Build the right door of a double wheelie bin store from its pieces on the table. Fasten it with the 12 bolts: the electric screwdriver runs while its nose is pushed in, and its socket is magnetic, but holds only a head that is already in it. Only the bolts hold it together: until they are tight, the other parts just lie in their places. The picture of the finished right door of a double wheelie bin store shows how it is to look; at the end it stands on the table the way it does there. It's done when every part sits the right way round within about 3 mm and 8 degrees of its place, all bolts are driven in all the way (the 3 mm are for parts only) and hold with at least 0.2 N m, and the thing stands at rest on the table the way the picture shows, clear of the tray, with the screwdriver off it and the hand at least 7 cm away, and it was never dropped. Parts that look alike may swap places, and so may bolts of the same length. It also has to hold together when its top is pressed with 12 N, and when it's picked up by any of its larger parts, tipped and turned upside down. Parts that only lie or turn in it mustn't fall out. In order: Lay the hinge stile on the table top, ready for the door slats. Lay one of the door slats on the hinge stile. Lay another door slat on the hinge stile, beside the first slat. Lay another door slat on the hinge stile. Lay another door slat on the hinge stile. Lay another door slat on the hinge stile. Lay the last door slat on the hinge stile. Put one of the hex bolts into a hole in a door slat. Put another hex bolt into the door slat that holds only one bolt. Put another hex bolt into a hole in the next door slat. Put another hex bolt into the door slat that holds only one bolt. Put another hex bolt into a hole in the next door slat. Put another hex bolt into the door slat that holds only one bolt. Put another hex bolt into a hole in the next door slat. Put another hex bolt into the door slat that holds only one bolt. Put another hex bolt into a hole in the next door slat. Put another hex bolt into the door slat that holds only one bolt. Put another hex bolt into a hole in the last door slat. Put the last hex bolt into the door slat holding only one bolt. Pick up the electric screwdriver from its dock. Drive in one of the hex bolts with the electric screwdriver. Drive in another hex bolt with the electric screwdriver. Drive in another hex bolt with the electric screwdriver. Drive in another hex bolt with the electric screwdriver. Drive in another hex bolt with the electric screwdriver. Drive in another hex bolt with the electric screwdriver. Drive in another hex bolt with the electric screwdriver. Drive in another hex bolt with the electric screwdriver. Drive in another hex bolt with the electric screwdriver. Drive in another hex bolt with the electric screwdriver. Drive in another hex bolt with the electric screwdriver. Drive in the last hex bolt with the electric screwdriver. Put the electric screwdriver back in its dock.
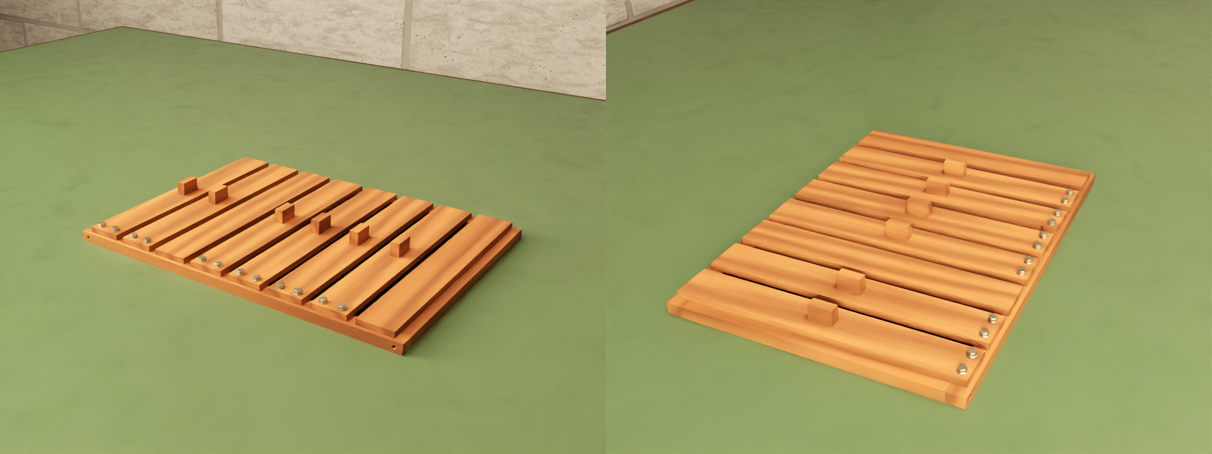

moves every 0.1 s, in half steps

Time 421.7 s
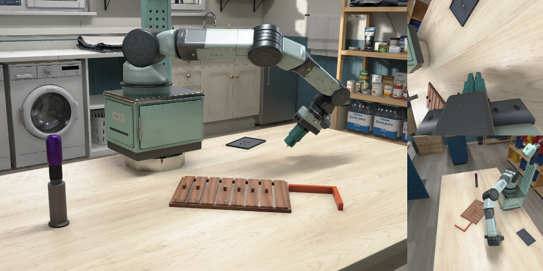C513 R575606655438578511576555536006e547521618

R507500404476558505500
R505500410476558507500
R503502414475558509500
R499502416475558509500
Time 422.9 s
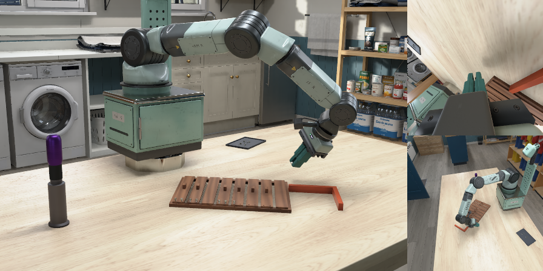C513 R569607597457579543522555420006e529512581

R466500420483556517500
R459502418485558519500
R457500417485558519500
R456498419487556521500
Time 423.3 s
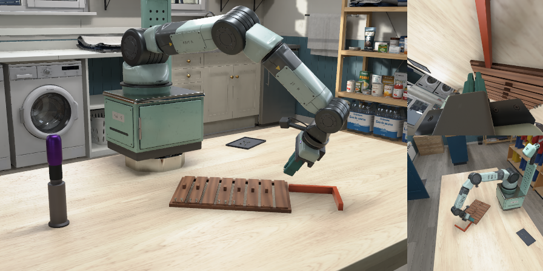C513 R561607580466580550478545413006e521509572

R454498423487556521500
R450500429489556521500
R448498431489558521500
R446500433491558522500
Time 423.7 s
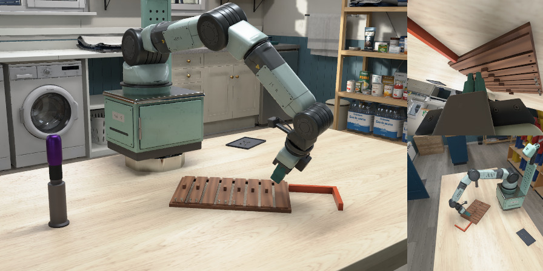C513 R550606563476580555436530429006e512507564

R445502437493556522500
R439504437493556524500
R431508438493558524500
R433512444495556522500
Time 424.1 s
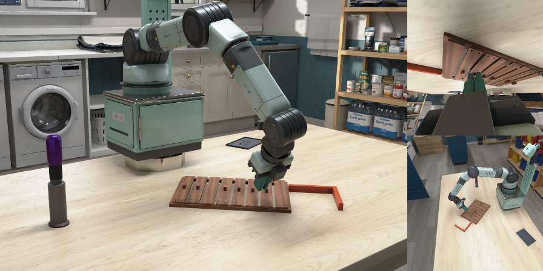C513 R537607549488580559408513463006e502505558

R439514448497552522500
R452516459497540518500
R471520478497524510500
R484520491500512504500
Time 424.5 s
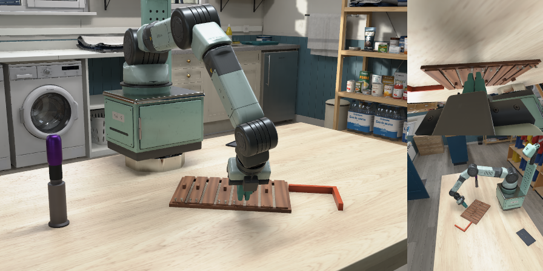C513 R526611541496580559400500492006e496507554

R494518498500504502500
R500510498
R502504500
hold
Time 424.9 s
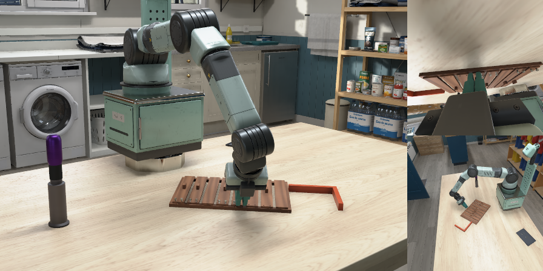C513 R526613540496580559400500494006e495509554

hold
R500500500
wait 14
R500502500
R500506500
R500508502
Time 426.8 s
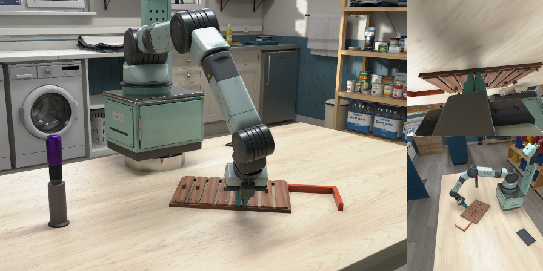C513 R526614540496580559400500494006e495510554

R500508502
hold
R500504500
hold
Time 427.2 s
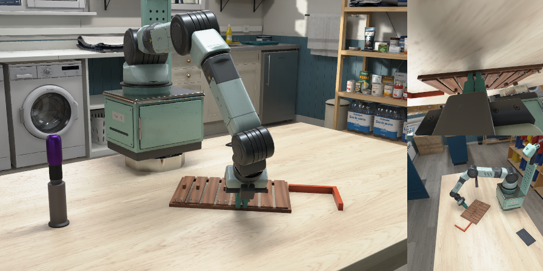C513 R526615541496580559400500494006e496511554

R500502500
R500502500
hold
R500502502
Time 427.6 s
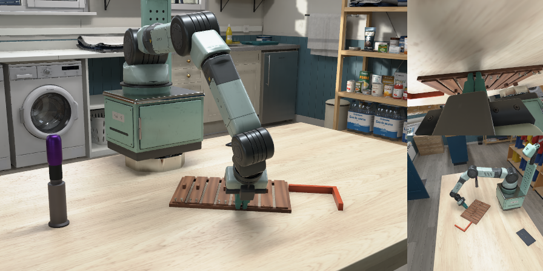C513 R526616541496580559400500494006e496511554

hold
hold
hold
hold
R500502500
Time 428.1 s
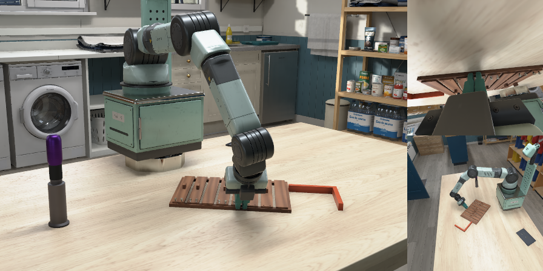C513 R526616541496580559400500494006e496511554

hold
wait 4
R500502500
R500504500
hold
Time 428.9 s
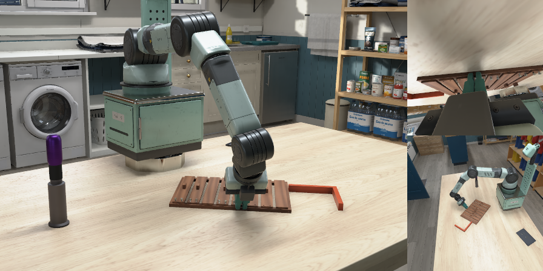C513 R526616541496580560400500494006e496511554

hold
R500502502
hold
hold
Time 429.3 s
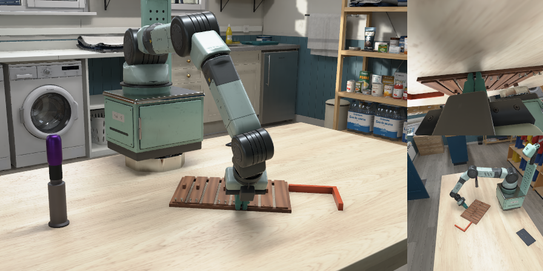C513 R526616541496580559400500494006e496511554

hold
hold
R500502502500500500515
R502500502500500500504
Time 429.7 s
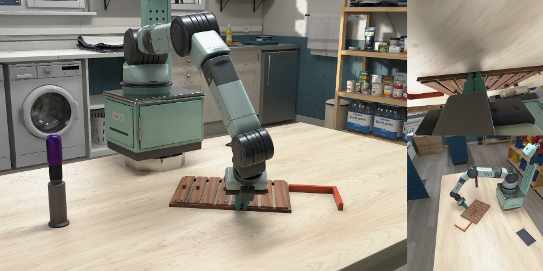C513 R526616541496580559400500494006e496511554

hold
R504500500
hold
hold
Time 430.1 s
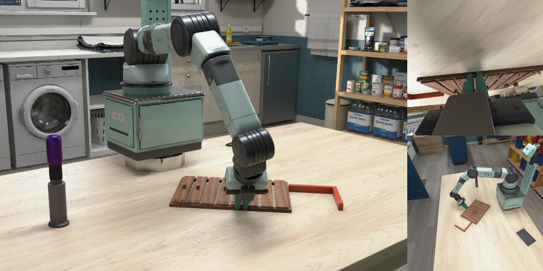C513 R526616541496580560400499494009e496512554

hold
hold
hold
hold
